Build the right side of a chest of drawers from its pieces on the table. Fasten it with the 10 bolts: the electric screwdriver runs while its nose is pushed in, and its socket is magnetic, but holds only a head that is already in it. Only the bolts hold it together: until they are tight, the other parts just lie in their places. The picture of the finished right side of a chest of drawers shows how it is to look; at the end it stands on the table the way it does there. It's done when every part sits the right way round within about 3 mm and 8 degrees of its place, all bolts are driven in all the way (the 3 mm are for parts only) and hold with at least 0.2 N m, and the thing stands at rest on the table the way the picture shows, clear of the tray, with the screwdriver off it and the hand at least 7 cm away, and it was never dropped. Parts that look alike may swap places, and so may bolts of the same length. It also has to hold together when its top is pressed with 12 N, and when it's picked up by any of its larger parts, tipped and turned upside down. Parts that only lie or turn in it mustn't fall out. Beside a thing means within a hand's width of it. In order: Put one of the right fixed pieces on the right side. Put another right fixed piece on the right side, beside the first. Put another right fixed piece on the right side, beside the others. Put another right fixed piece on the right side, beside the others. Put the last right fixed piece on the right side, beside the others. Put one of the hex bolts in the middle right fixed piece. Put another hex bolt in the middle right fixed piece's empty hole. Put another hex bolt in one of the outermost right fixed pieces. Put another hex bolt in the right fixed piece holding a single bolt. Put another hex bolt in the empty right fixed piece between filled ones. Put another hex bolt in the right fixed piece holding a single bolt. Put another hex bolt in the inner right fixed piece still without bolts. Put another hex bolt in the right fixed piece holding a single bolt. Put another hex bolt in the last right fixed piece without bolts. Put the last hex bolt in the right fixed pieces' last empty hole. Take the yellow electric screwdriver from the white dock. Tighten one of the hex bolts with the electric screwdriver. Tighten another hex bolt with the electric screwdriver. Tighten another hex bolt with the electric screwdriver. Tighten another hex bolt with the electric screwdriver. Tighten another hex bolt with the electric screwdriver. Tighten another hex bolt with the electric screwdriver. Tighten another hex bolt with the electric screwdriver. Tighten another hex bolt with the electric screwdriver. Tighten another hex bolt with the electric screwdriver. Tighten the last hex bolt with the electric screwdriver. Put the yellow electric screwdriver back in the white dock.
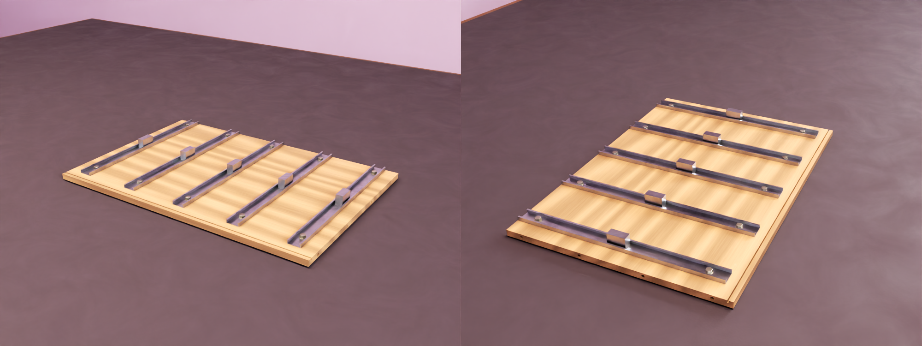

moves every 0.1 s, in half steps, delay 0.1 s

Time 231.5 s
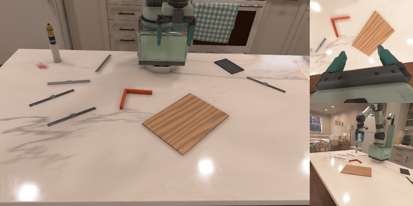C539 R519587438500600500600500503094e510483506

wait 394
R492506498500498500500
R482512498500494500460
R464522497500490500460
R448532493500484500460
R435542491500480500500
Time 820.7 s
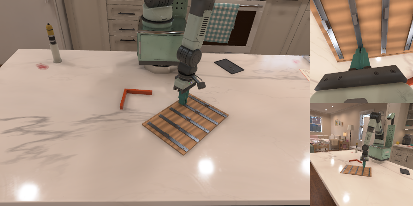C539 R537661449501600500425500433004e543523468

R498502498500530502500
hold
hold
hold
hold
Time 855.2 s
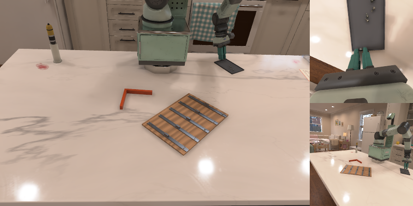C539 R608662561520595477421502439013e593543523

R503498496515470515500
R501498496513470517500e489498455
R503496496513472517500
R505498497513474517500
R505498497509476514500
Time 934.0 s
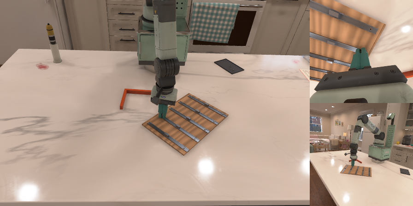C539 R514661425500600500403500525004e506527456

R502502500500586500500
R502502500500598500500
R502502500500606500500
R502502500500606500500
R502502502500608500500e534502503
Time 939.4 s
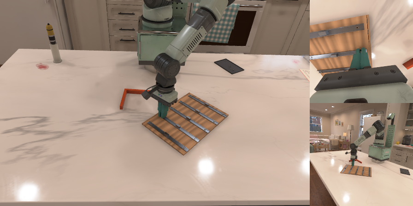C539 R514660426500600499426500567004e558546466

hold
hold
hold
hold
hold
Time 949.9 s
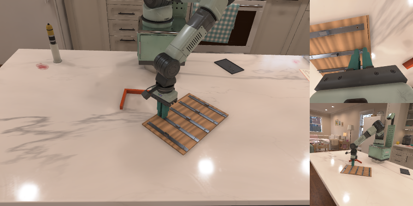C539 R514660426500600499426500567012e558545466

R500482498
R500484498
R500488498
hold
hold
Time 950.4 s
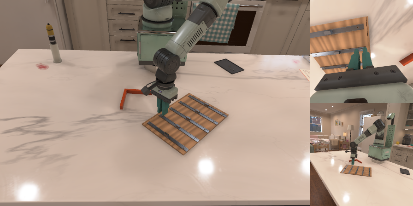C539 R513655425500600499426500567012e559543467

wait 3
Re483484494
R500500502e462462488
Re448452485
Re444456484
Re451466488
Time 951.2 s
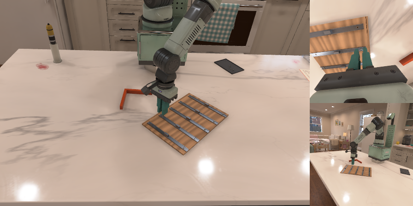C539 R513655426500600499426500567012e552536465

R502500498e467480491
hold
hold
hold
hold
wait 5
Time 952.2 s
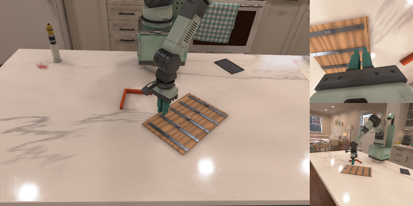C539 R514655425500600499426500567012e545531464

R504498503500494500500
R511494506500486500500
R524490513500472500500
R538488522500458500500
R551486529500444500500
R561484533500434498500
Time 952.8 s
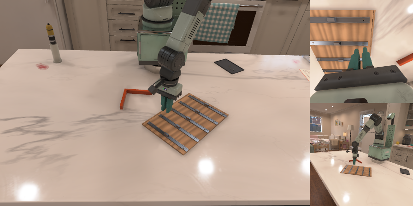C539 R519653428500600499414500551012e546528466

R562484535500430498500
R558484534498430498500
R558486534498430498500
R555490538499430496500
R555494542497430495500
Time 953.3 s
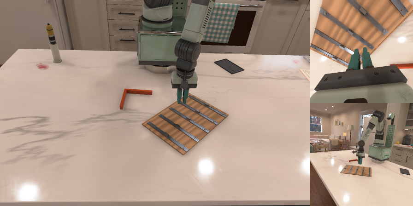C539 R535649437502600499401502489012e548519473

R553494542497432495500
R554494544497432495500
R556494544495430495500
R557496542493430494500
R555496542493432494500
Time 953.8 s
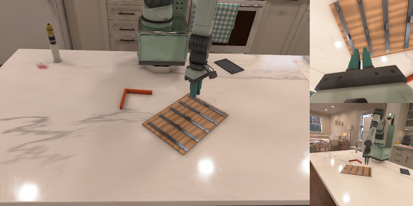C539 R550648449507600498429504430012e545512477

R556496544491432492500
R554496544491432492500
R551498547489430492500
R550498547488432491500
R549500549487434493500
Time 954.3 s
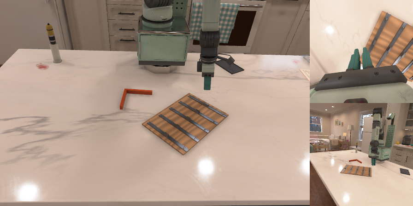C539 R565647461515599496487498401012e540510476

R551502551485432493500
R548504553484432490500
R547502551482434490500
R547502551481436492500e527508508
R550502555479434492500
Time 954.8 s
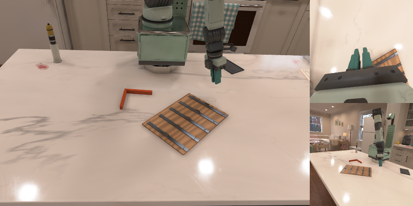C539 R578647474525597494548482414012e541512475

R549500557477436491500
R549502559475436491500
R545504558473436490500
R543504558473438490500
R540504561471438490500
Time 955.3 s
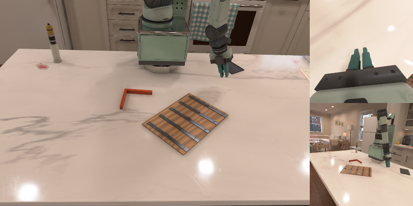C539 R592648490537593491585462463012e554515481

R538504563468438489500e566514557
R535506567466440489500
R534504570463442490500
R533504568461444490500
R529504567459444490500
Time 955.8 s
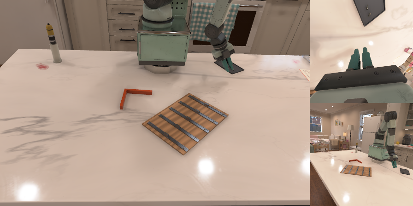C539 R603649507551585489584454528012e571519497

R529506567457446489500
R529506567455446489500
R529510569453448488500
R524516570453450490500
R519518565455456491500
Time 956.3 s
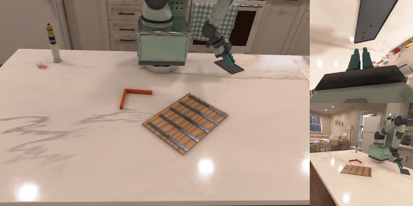C539 R611651526565574486551470580012e587527523

R515516556459464490500
R511514543467474491500e513538586
R508510528478482496500
R505506515488490498500
R501502506
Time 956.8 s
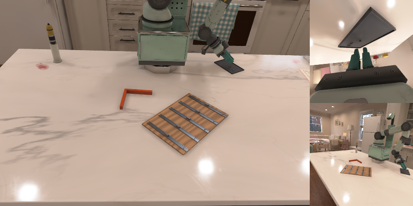C539 R615654539575564484522498597012e592538546

hold
hold
hold
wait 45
R500504498
R503506496500502500500
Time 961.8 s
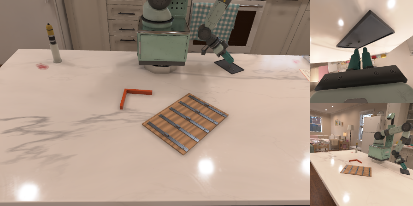C539 R615655540575564484521500598012e592539548

R503510496
R504514499500502500500
R504516499500502500500
R502516498500502500500
R500512498
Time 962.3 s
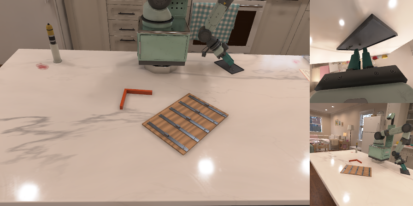C539 R616658539575564483523500597012e593542548

R498510500
hold
R500504502
hold
hold
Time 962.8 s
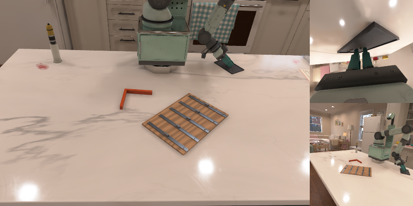C539 R616660539575564482523500597012e594544548

hold
hold
hold
R500500500500500500495
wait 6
R500500500500500500496
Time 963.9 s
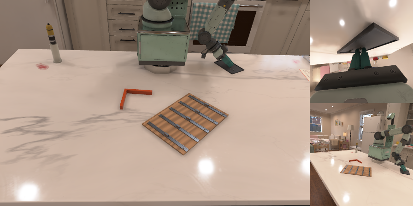C539 R616660539575564482523500597007e594544548

R500500500500500500497
hold
hold
R500500500500500500505
hold
R500500500500500500497
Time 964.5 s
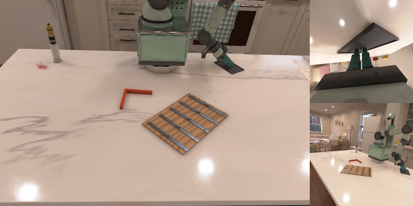C539 R616660539575564482523500597011e594544548

hold
hold
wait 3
R498500500
hold
hold
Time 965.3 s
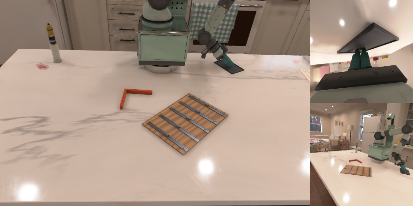C539 R616660539575564482523500597007e594544548

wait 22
R500498500502502502500
R500494500505502505500
R502492498511504508500
R505490495519508516500
R507492487530512525500
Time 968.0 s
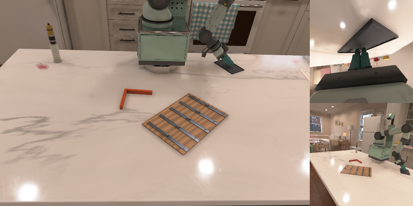C539 R616659539572567484525497597007e593541545

R508494479538518534500
R509496475542522541500
R508500471544526546500
R509504467543528550500
R509504467540530551500
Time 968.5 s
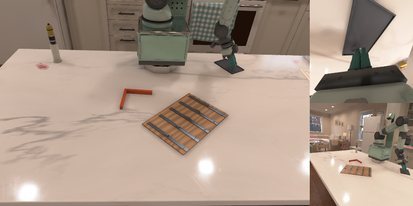C539 R618658534545589500547476585007e585525521

R508504469536532552500
R510504471534532554500
R507506475528528551500
R504510482522522543500
R503512486515518536500
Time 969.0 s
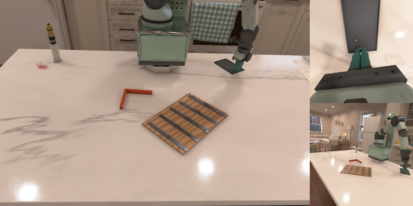C539 R620660526504597525579482559007e583529508

R503512495509512524500
R502510498505508515500
R500508498502504509500
R500504498502502502500
hold
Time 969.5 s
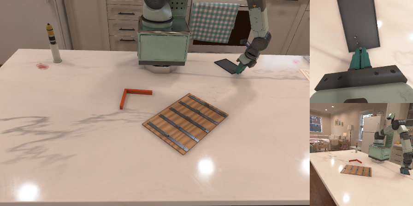C539 R621662524487593533587495549007e587537508

R500502500500500500506
hold
hold
R500500500
hold
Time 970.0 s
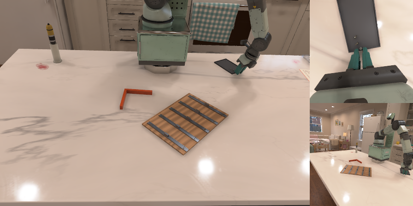C539 R621663524487593534587495549013e587538508

hold
hold
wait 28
R500500500498496500500
R500498502495490497500
R499498504489484494500
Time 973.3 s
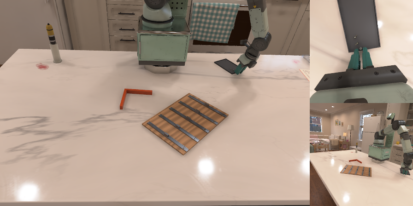C539 R621662524486594532586495551013e587538508

R499496506485480493500
R499496504484476490500
R499496504484474490500
R497498505484472489500
R497498505484472487500
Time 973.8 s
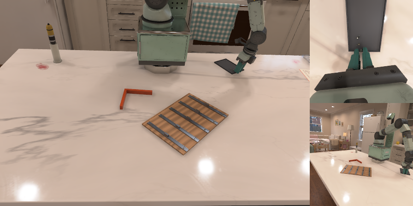C539 R621662525489598517573497568013e588533518

R497498505484472487500
R498498502486476489500
R498498502488478489500
R496498501490482490500
R498498502493488493500
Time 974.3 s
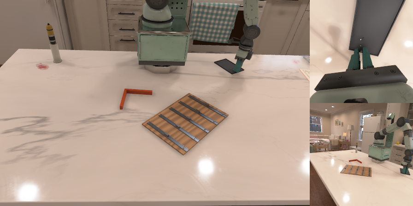C539 R620661526498600502555499584013e588528527

hold
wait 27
R500500500500500500487
hold
hold
hold
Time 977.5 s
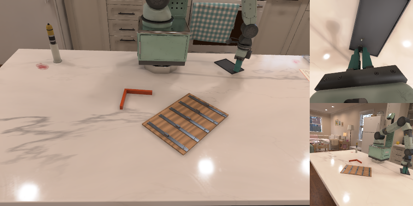C539 R620661526500600500552500585005e588527529

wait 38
R500498500
R498494500500498500500
R497486495500496500500
R491478482500490500500
R485472466500480500500
